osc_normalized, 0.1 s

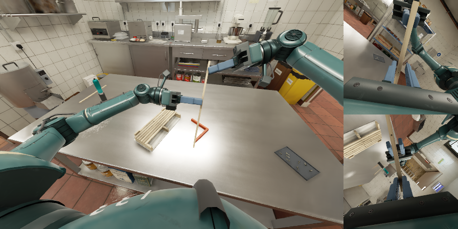R 512 -15 412, -20 92 -35, -87 0 50, 10. L 456 10 321, 1 -100 0, -86 -1 50, 24. Base. Head 14 42. Camera 110 20 557, 72 18 -67, 24 -97 0

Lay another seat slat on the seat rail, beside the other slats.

[0.000, 0.000, 0.000, 0.000, 0.000, 0.000, 1.00, 0.003, -0.003, 0.000, 0.000, 0.000, 0.000, 0.56, 0.000, 0.000, 0.000, 0.000, 0.000]
